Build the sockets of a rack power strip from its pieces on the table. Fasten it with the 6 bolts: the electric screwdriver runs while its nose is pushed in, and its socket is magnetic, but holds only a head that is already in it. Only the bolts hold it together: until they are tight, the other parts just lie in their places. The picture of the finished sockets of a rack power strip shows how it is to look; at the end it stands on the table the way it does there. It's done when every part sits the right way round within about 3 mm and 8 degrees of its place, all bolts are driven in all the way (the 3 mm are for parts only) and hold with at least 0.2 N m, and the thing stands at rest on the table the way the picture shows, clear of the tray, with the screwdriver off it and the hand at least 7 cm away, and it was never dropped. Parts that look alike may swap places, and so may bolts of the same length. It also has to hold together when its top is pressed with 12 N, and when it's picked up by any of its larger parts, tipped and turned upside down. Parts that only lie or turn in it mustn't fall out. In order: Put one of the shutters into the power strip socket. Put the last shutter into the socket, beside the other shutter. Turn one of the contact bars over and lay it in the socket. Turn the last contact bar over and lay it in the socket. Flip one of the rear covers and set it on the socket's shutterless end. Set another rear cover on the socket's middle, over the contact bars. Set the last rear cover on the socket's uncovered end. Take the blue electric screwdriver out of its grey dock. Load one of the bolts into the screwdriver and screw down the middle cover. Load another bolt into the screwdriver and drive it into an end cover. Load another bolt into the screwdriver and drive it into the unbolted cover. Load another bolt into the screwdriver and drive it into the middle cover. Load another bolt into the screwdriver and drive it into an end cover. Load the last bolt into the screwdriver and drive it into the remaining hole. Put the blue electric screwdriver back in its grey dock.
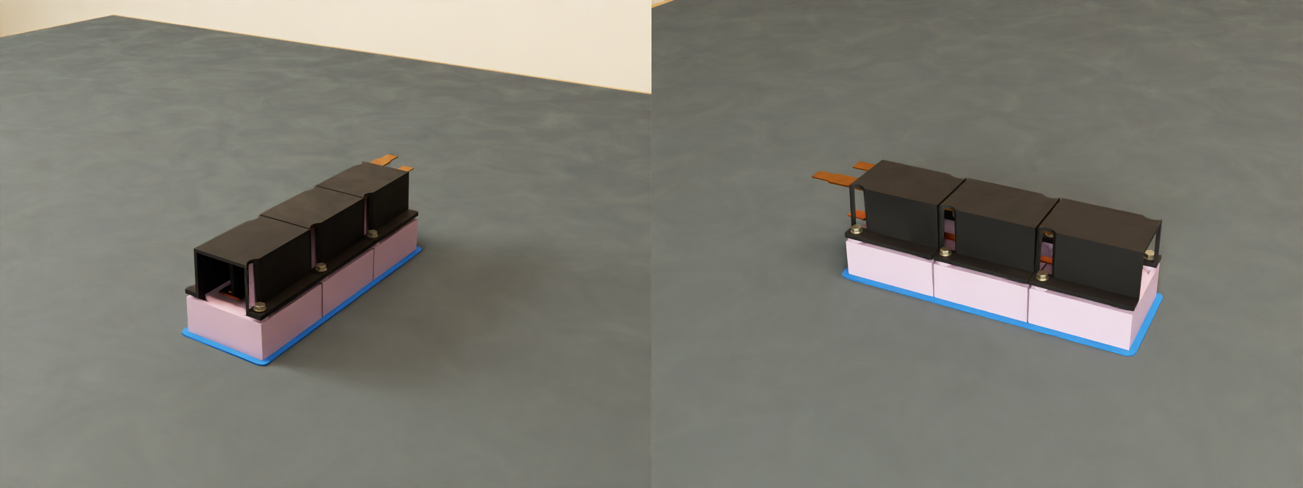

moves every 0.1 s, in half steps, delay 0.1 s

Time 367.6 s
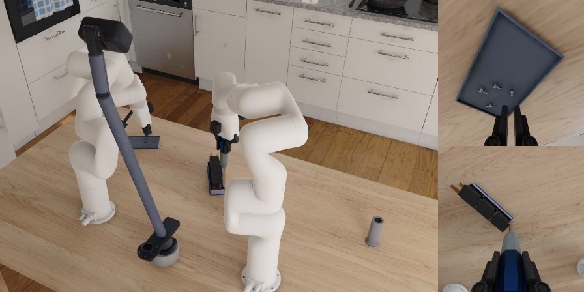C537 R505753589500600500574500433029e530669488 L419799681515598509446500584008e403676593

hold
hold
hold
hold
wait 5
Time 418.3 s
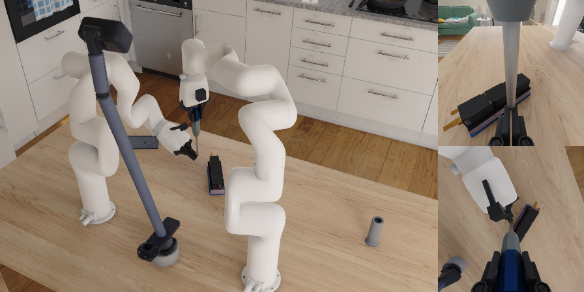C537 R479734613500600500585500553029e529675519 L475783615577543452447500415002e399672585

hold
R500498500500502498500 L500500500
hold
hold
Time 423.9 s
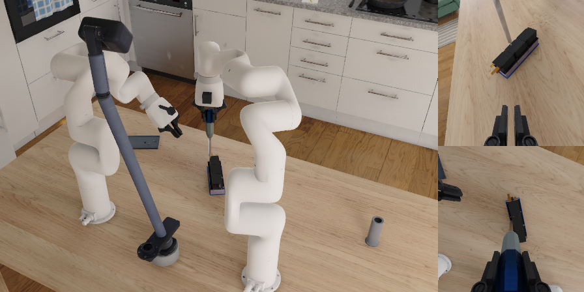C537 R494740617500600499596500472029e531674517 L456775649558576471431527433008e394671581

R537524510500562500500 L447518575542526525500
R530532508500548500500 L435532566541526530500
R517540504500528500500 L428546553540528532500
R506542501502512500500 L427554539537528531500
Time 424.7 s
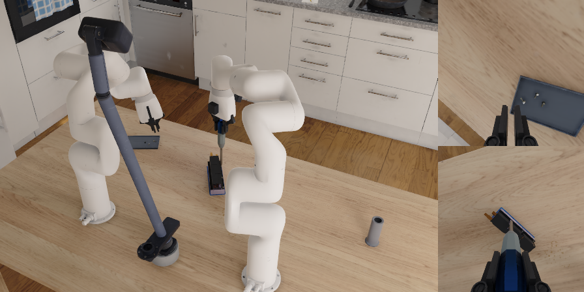C537 R502753619499600500575500433029e532674518 L427791672515599506403515482008e395672586

L449536521518520527500
L464528512512514518500
L481514506506508511500
hold
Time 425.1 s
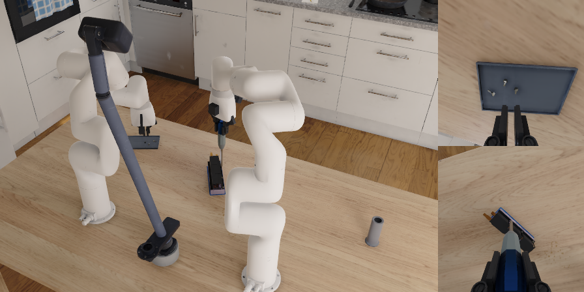C537 R502754619499600500575500433029e532674517 L417798676500599516400501496008e397673589

L498502500
hold
hold
hold
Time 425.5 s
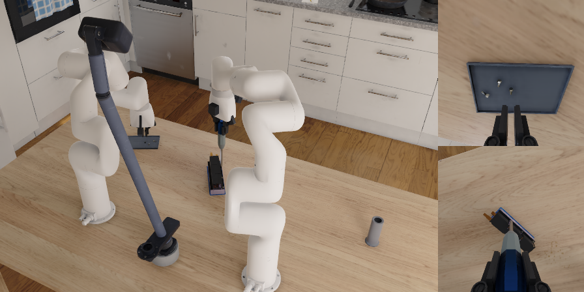C537 R502754619499600500575500434029e532674518 L417798676499599517400500496008e397674589

hold
hold
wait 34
R496500501 L500508500
R494500501 L498518500500498500500
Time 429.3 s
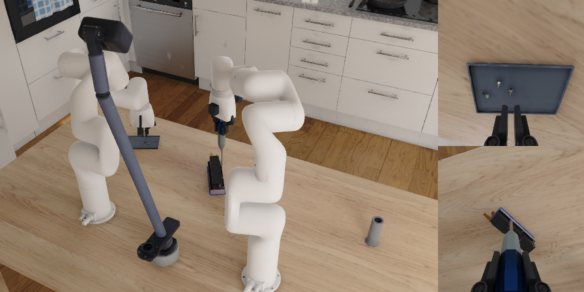C537 R502754619499600500575500433029e532674518 L417799676499599517400500496008e397674589

L498528500500496500500
R498498500 L498530502
L498526502502498500500
L500518502
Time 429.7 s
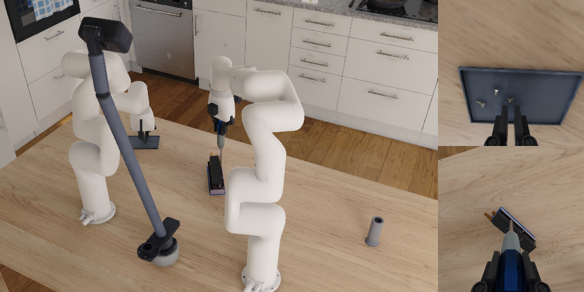C537 R502754619499600500575500434029e532674518 L416804677499599517400500494008e399676593

L500510500
L502508498
L502504498500500500495
hold
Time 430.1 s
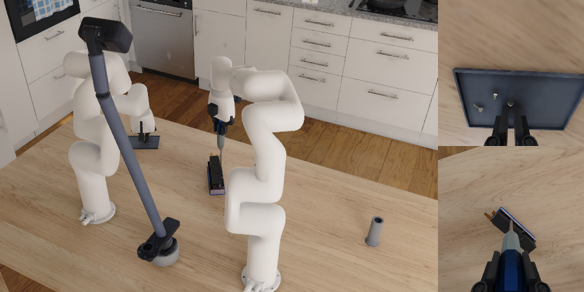C537 R502754619499600500575500434029e532674518 L416805677499598518400500494008e399676594

hold
hold
L498504498
hold
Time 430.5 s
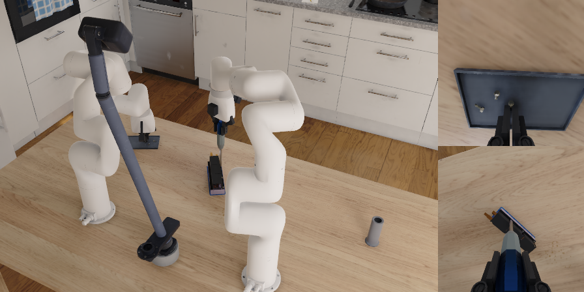C537 R502754619499600500575500434029e532674518 L417805677499598518400500494002e399676594

hold
hold
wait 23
R500500500 L498500498
R500502500 L498492498
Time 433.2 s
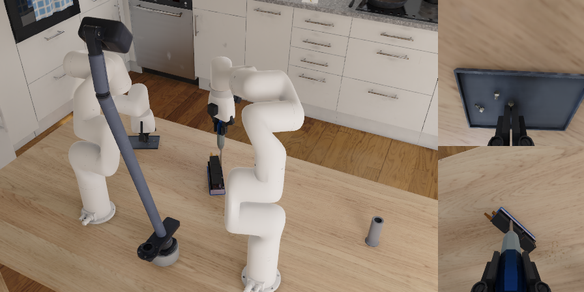C537 R502754619499600500575500434029e532674518 L417805677499598518400500494002e399676594

R500506500 L498478498
R500506500 L498464500
R500506500 L498468498
L500478498
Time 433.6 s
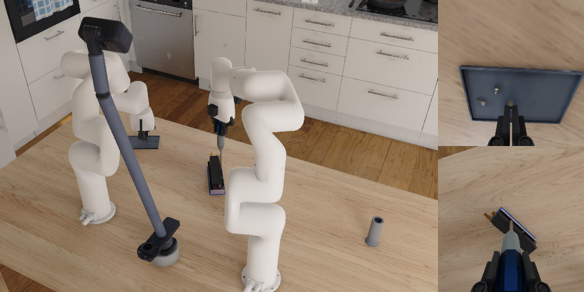C537 R502755619499600500575500434029e532675518 L416800676499598518400500494002e397674590

R502504500 L502488500498500500500
R502504500
L500498500
hold
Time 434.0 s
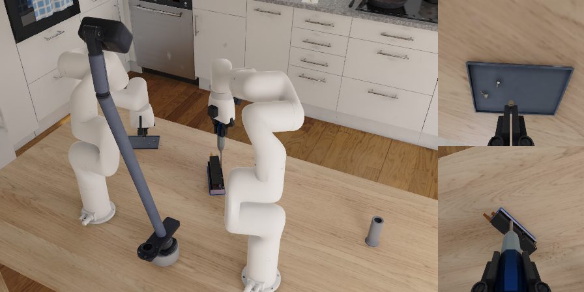C537 R502756619499600500575500434029e532675518 L416798676499599517400500494002e397674589

R500502498
hold
hold
hold
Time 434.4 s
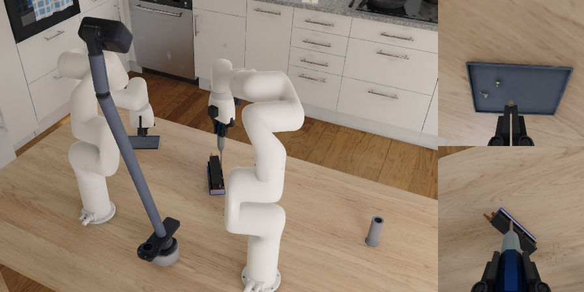C537 R502756619499600500575501434029e532674518 L416798676499599517400500494002e397674589

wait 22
R498502500
R497502503
hold
hold
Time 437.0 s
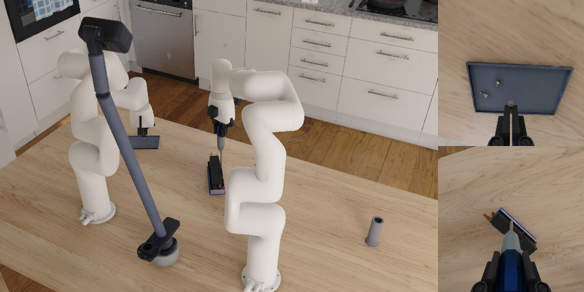C537 R501756619500600500575500433029e532675519 L416798676499599517400500494002e397674589

R500502498
R499502496
R499502496
R499502496
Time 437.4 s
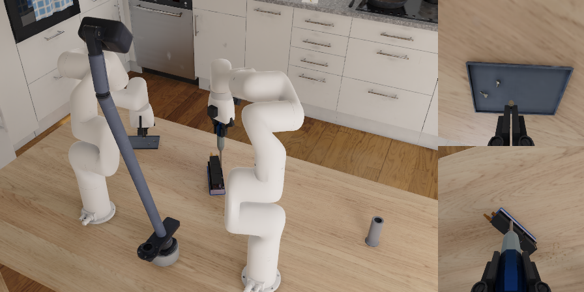C537 R501756619500600500575500434029e532674518 L416798676499599517400500494002e397674589

hold
hold
R500500502
hold
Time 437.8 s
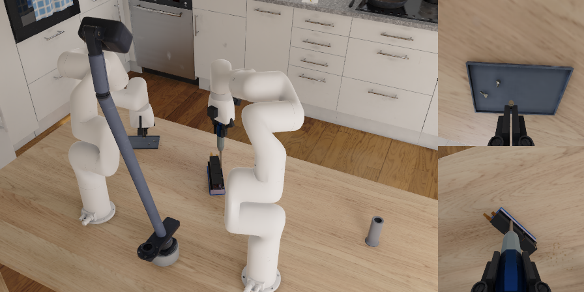C537 R501756619500600501575501434029e532674518 L416798676499599517400500494002e397674589

R500500502
hold
hold
hold
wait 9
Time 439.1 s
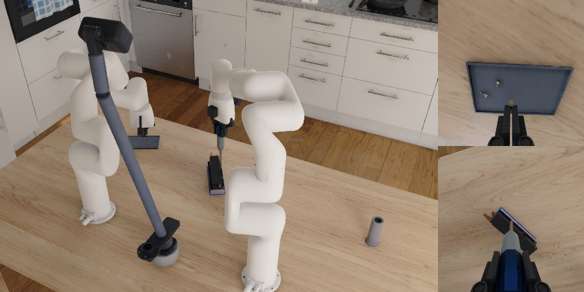C537 R501756619500600500575500434029e532675518 L416798676499599517400500494002e397674589

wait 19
L502498500500500498500
L509494496497496495500
L522486487494492491500
L541474474488488482500
